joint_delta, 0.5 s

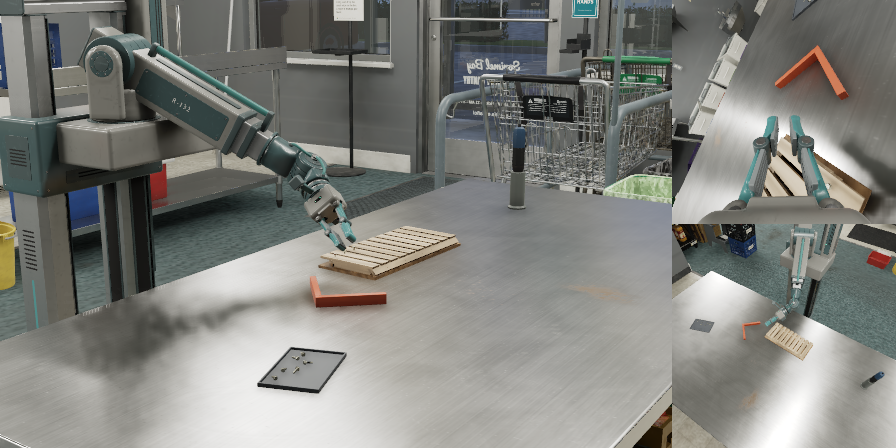R joints -23 60 13 13 -80 -48 -26, 613 61 81, 77 -47 -44, -63 -42 -65, 14. Torso joints 690. Base. Camera 1687 -1411 578, -58 78 -25, 81 59 -1

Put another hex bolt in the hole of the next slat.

R658576508508767608561497
